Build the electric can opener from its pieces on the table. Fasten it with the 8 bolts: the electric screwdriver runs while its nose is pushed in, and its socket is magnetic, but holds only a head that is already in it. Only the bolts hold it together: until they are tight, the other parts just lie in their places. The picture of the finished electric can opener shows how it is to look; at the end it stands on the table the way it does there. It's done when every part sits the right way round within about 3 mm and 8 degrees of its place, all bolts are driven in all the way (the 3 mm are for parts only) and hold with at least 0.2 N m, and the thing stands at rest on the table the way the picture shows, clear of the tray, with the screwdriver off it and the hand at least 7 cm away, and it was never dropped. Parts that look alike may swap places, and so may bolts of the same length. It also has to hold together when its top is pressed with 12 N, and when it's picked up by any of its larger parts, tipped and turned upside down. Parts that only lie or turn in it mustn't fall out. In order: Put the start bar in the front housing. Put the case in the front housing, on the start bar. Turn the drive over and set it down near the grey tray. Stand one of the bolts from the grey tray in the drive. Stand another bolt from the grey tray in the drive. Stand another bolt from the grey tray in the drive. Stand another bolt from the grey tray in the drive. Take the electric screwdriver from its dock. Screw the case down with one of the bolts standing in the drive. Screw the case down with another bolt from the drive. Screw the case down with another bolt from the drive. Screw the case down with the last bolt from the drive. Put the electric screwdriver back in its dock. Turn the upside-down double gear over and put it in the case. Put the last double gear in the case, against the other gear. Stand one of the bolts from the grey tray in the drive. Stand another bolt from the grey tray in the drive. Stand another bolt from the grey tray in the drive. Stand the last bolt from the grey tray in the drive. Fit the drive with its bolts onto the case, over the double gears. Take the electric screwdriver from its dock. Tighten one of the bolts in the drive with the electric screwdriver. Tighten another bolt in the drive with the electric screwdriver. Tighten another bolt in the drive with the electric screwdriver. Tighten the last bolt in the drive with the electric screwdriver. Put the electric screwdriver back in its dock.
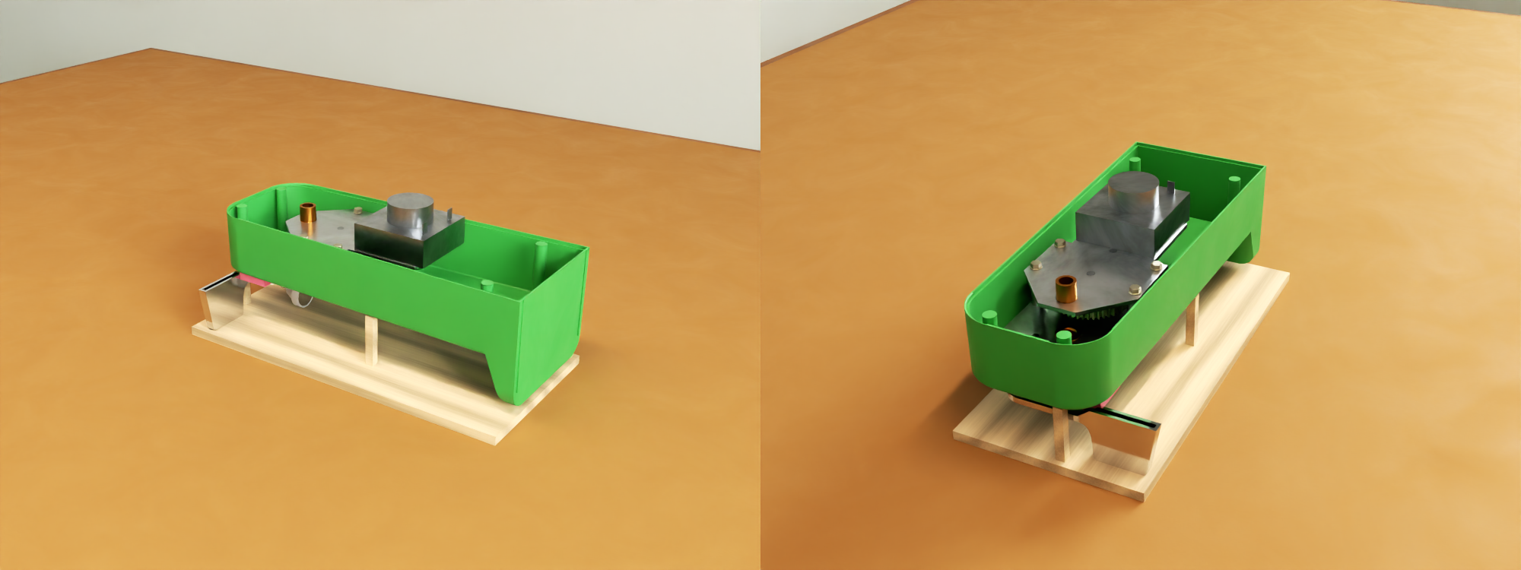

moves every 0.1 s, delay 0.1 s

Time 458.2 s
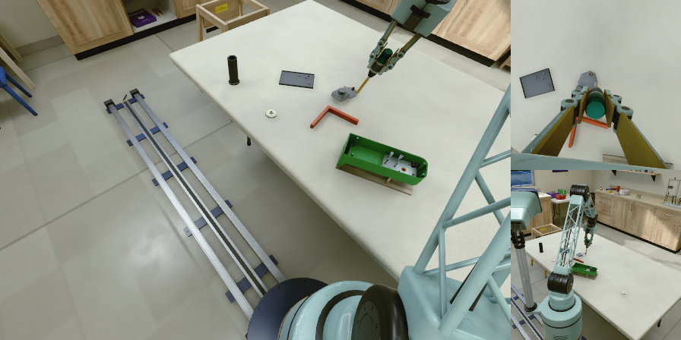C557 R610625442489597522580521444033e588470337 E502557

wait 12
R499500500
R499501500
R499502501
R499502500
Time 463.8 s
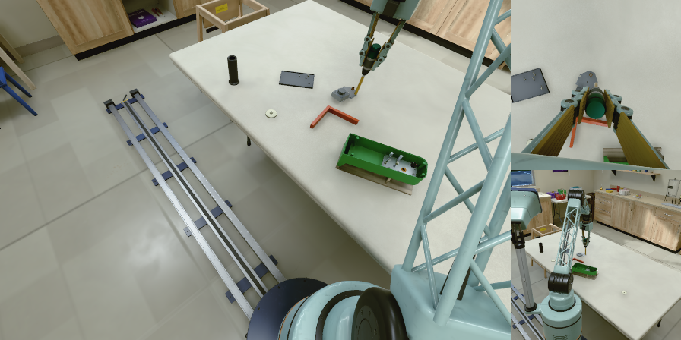C557 R606626451499600502582501442033e581481352 E502557

R499499500
hold
hold
R500500500
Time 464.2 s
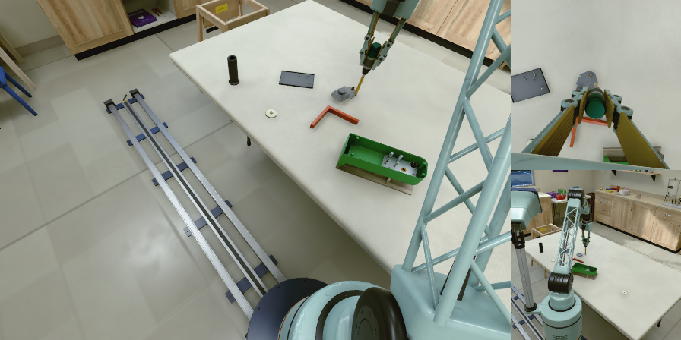C557 R605626451500600502582501442033e581481352 E502557

hold
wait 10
R500499500
R500498500
R500496500
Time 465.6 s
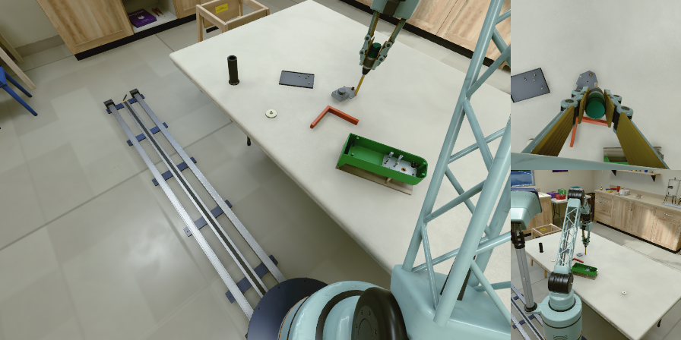C557 R606626451499600502582501442033e581481352 E502557

R500494500
R500493500
R500492500
R501490501
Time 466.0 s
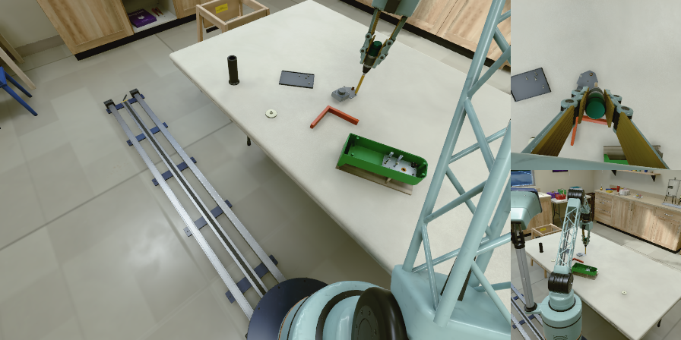C557 R605624451499600502582502442033e581480351 E502557

R501487502
R501485503
R501482503
R502481503
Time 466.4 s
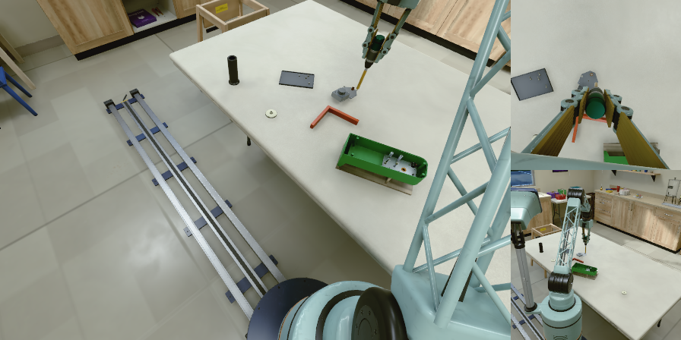C557 R606618452499600502582502442033e581479349 E502557

R502484502
R501490501
hold
hold
